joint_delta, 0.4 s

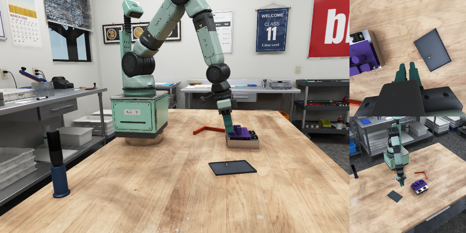R joints 24 40 6 124 4 5 -23, 415 -160 121, 21 0 -98, -3 -100 0, 12. Camera 391 -1065 372, -21 95 -22, 98 21 -2

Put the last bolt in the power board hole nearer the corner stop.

R420544368430628580683500
